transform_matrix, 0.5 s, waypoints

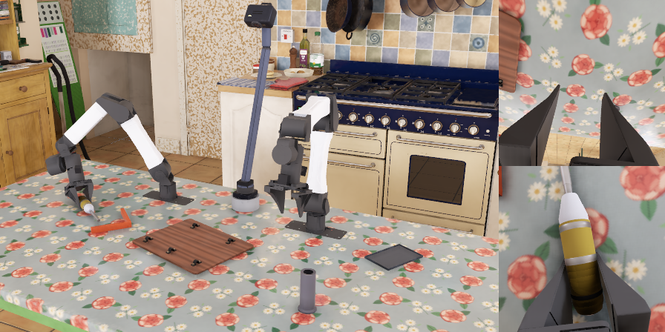R 287 -502 777, 27 42 -87, 86 -51 2, 36. L 290 321 914, 26 0 -97, 0 100 0, 56. Camera 1764 1012 1600, -83 -47 -32, -49 87 -1
right matrix: 0.435 0.858 0.273 0.287 0.748 -0.513 0.420 -0.502 0.501 0.021 -0.865 0.777; gripper: 0.036
left matrix: -0.966 0.002 0.260 0.290 0.001 1.000 -0.003 0.321 -0.260 -0.002 -0.966 0.914; gripper: 0.056

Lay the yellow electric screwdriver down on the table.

right matrix: 0.439 0.857 0.271 0.286 0.744 -0.515 0.426 -0.501 0.505 0.015 -0.863 0.777; gripper: 0.049
left matrix: -0.966 0.003 0.258 0.290 0.002 1.000 -0.003 0.321 -0.258 -0.002 -0.966 0.914
